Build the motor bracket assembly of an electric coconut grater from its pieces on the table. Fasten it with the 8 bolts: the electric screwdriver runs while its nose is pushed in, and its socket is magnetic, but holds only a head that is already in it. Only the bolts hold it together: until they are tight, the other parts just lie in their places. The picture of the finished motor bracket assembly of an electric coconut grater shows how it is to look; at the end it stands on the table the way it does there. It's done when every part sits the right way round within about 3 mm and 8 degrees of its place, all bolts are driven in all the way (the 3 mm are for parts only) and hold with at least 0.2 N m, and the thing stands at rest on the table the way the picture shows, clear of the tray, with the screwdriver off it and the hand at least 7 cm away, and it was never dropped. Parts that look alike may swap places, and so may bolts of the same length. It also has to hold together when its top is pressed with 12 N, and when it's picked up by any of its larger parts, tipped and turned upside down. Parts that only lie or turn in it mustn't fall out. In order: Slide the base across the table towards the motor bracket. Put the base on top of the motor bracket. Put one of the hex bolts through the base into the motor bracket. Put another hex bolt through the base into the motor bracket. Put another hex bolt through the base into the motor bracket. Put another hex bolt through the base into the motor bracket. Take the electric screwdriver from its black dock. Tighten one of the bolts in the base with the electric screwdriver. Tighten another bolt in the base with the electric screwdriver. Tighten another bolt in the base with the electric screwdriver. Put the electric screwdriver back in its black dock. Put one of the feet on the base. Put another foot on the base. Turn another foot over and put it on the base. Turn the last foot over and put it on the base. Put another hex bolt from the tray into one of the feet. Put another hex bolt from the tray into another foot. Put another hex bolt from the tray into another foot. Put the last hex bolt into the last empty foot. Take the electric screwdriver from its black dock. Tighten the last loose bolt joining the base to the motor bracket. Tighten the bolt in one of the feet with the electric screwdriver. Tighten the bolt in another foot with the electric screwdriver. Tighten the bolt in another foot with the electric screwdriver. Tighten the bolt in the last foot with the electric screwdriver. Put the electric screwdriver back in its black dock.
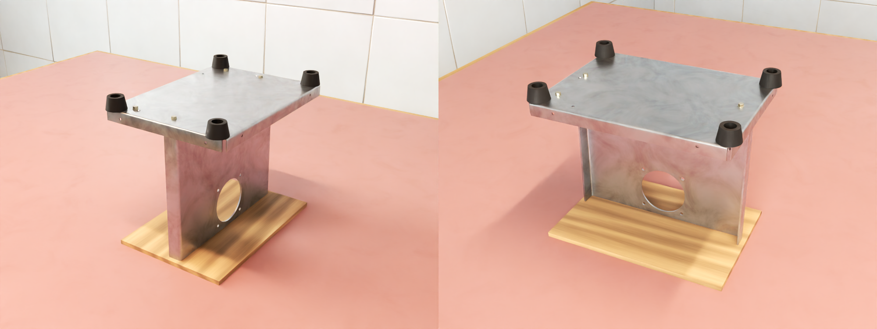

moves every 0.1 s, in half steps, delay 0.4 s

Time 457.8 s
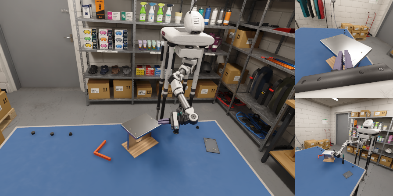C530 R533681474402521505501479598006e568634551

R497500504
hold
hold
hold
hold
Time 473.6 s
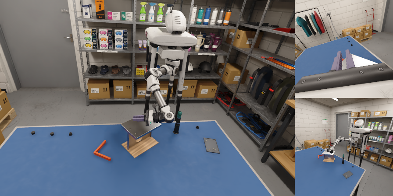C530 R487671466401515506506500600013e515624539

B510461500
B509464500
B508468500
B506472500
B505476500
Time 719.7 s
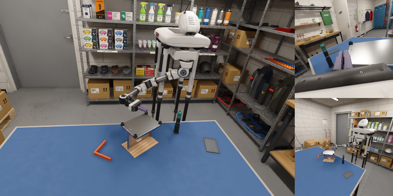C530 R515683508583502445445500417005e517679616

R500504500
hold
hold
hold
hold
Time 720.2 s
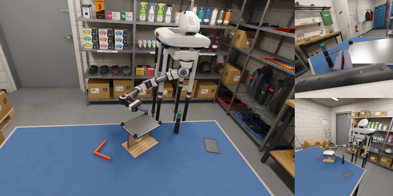C530 R515683508583502445445500417005e517679616

Re521538484
hold
hold
hold
hold
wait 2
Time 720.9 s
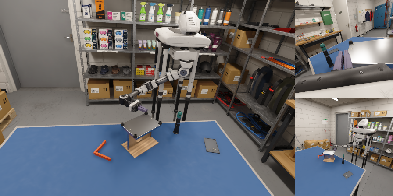C530 R515683508583502445445500417005e520684614

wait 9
R501500497
hold
hold
hold
hold
hold
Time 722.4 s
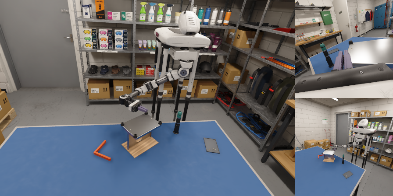C530 R515683508583502445445500417005e520684614

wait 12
R501500502
hold
R500500504
hold
hold
hold
hold
hold
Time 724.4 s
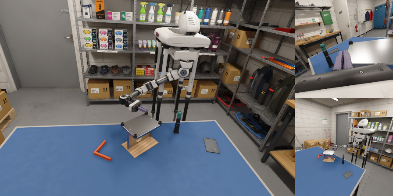C530 R515683509583502445445500417005e520684615

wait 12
R500500500500500500533
hold
hold
hold
hold
hold
hold
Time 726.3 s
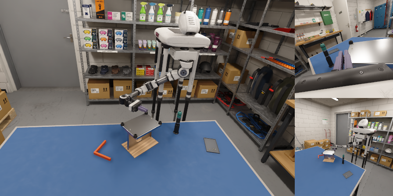C530 R515683509583502445445500417005e520684615

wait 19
R501500497501500502500
R501500497505500506500
R501498497510500513500
R500498500515500522500
R500498500522500534500
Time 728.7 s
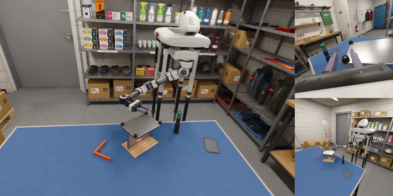C530 R515683509583502445445500417038e520684615

R500498500529500544500
R497500499534500548500
R499504498534500550500
R499504498530500546500
R501504502525500539500
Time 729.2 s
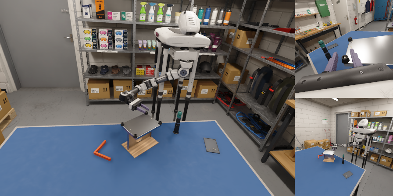C530 R516683508581525447445500417038e514674617

R501502502519500526500
R502502499513500518500
R501502497507500510500
hold
hold
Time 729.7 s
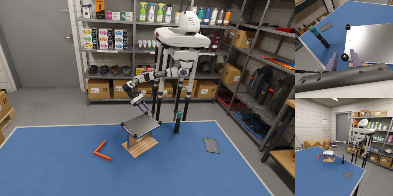C530 R515684508563565458445501417038e508656617

hold
hold
hold
hold
hold
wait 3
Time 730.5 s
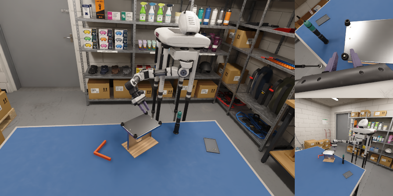C530 R516684508559571461445501417038e508654617

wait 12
R501506502
R501512502
R502514504
R503514501
R503510501
hold
hold
hold
hold
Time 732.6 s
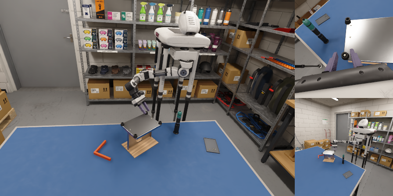C530 R516687508559571461445501417038e508656617

hold
R500500500500500500483
hold
hold
hold
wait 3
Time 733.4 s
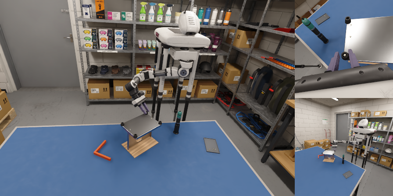C530 R516687508559571461445501417024e508656617

hold
hold
hold
hold
hold
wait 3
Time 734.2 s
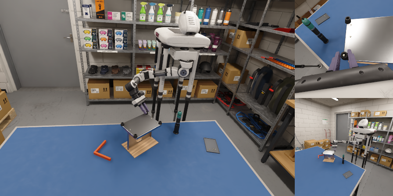C530 R516687508559571461445501417023e508656617

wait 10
R498500496
R498500492
hold
hold
hold
hold
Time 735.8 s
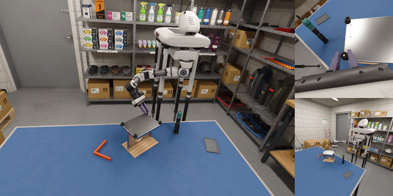C530 R516687508559571461445501417023e508656617

hold
R501500502
hold
hold
hold
hold
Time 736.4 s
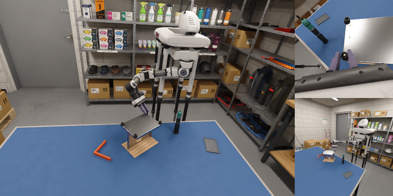C530 R516687508559571461445501417023e508656617

hold
hold
hold
hold
hold
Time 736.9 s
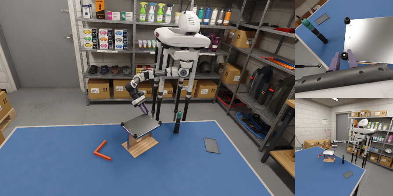C530 R516687508559571461445501417023e508656617

hold
hold
hold
hold
hold
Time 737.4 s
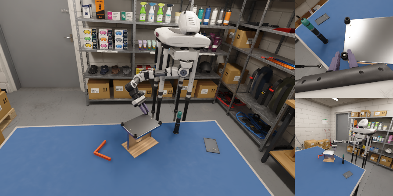C530 R516687508559571461445501417023e508656617

hold
hold
hold
hold
hold
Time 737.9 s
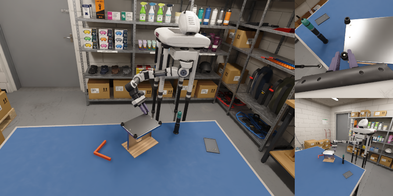C530 R516687508559571461445501417023e508656617

hold
R500500500500500500512
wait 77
R500494500500500500494
R502482499501500502500
R520478495504500509500
R550486488510500517504
R578502479515500524500e490450478
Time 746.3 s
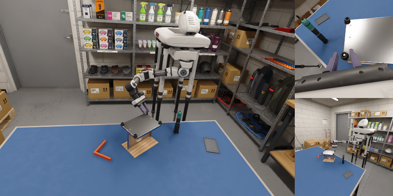C530 R516687508559571461445501417035e508656617

R595514471517500523500
R602524468516502521500
R606530468516502519500
R607532470514502520500
R607532470513504518500
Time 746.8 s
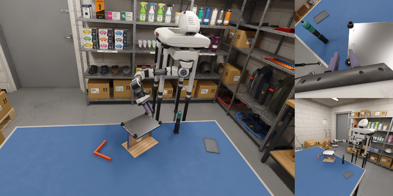C530 R527685505550580467445500417029e506646613

R602534472512504516500
R596538473512504516500
R596540473512504516500
R599542471512504516500
R604540472511502515500
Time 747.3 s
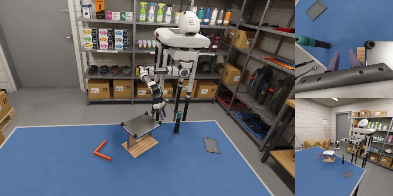C530 R553692497535591477442502418029e507637595

R606538471511502515500
R604536472509504514500
R600540473509504514500
R596540473509504514500
R595540471510504513500
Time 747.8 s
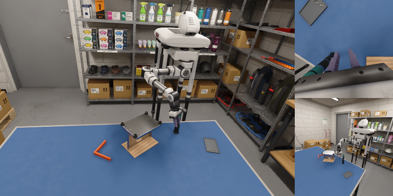C530 R578702490522597487440502420029e516633568

R594538470509506514500
R595538467508506512500
R595538467507504510500
R598542470506504508500
R602546472503504507500
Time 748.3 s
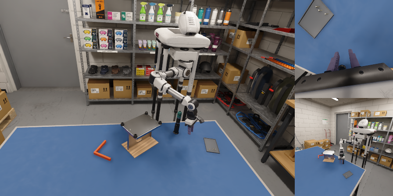C530 R603712483510599495437502422029e535634543

R602550472503506505500
R597550471
R588546470498506501500
R570540476498506501500
R550528484
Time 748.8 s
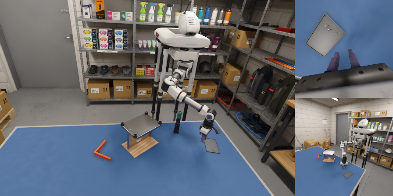C530 R627723475501600500434501425029e561641527

R526518490499502498500
R511506495
hold
hold
hold
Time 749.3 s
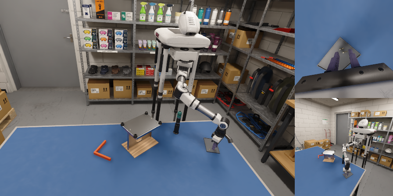C530 R645733469500600501430500428029e578647522

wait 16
R500502500500500500491
R501504502500498500500
R503506501501494502500
R503508501
R500508500500496500500
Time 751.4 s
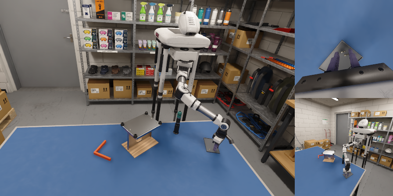C530 R646733469501600500430501428029e578648522

R500510500
R499510498
R500510500
R500508500
R500506500
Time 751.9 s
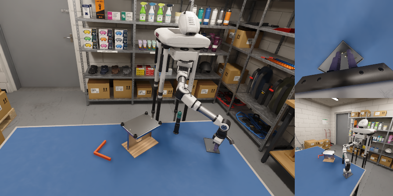C530 R646735469500600500433501426020e579649522

R500506500
R500500500
hold
hold
hold
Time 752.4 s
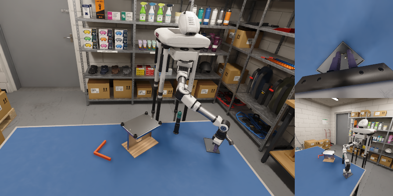C530 R646736469500600500433500426020e579649522

hold
hold
hold
R500500500500500500492
hold
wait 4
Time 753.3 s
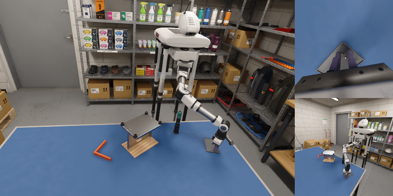C530 R646736469500600500433501426020e579649522

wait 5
R500496500
R500490500
R496486506
R488486517
R480492527
R475496532
R479502530
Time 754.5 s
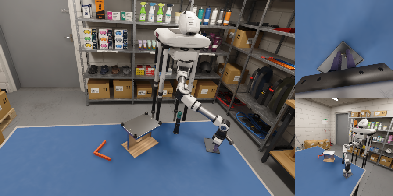C530 R646735470500600500433501426015e578648522

R487508519
R495512509
hold
hold
hold
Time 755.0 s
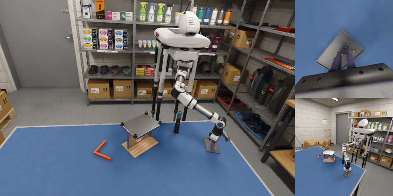C530 R641734476501600500433500426015e570647524

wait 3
R500502500
R500504500
R500508500
R500508500
R500508500
R501508502
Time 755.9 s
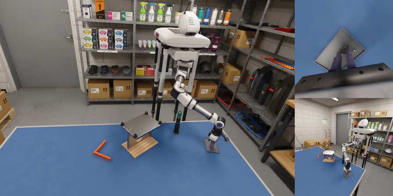C530 R641735476500600500433501426015e571647524

R500500500
hold
hold
hold
hold
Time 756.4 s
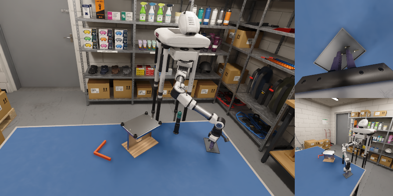C530 R641736476500600500433500426015e571648524

hold
hold
hold
R500500500500500500508
hold
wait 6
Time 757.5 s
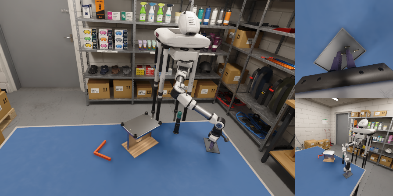C530 R641736476500600500433501426023e571648524

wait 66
R500500500500500500503
R500492500500498500503
R501480502500496500503
R501476502500488500495
R501482502502474499500
R503488501503458496500
R505492502503446496505
R506492504502436495500
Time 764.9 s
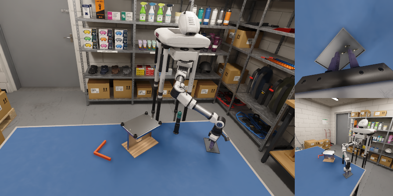C530 R642733477501600500435501424026e570646524

R509494505504428494500
R506494504503422492500
R507496506503420492500
R504498505500420491500
R504502505502420490500
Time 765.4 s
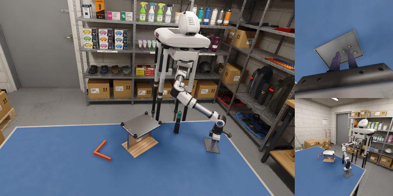C530 R643731477503600503478504403021e570646524

R502504504499426489500
R502506504499432489500
R500506504498444492500
R499508503499454494500
R499506503500468496500
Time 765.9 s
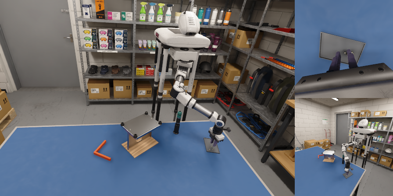C530 R644731478507599508545504411021e569647524

R498506501501480497500
hold
hold
R500500500500500500500
hold
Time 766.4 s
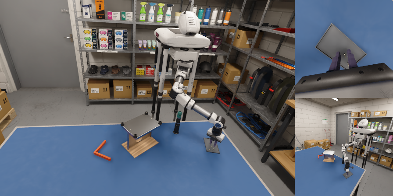C530 R644732479509599511573500432021e569649525

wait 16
R501502502500500500491
R501504502
R501506502
R500508500499502498500
R500510500
R500512500
R500512500
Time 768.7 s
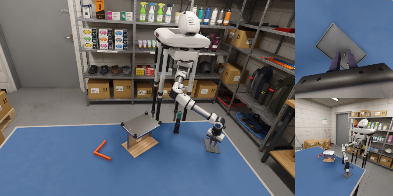C530 R644733479509599511574501433021e569650525

R500512500
R500512500
hold
R500500500
hold
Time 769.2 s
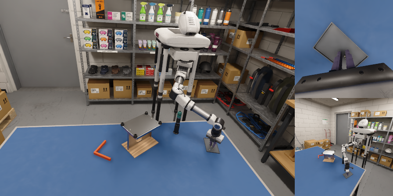C530 R644736479510599510574500432013e569651525

hold
hold
hold
hold
hold
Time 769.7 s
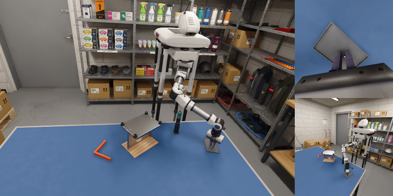C530 R644736479510599510574500432012e569651525

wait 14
R500502500
hold
R500504500500500500487
hold
hold
hold
R502502499
hold
hold
R500502500
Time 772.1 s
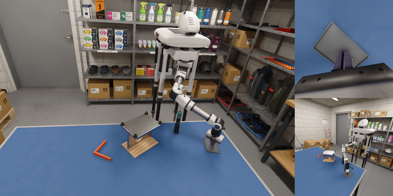C530 R644736479510599510574500432005e569651525

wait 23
R500496500
R498484501
R495472498501508502500
R485468496504520503500
R468466493504532503500
R440460490504544505500
R417452488504552505500
R404452487504556505500
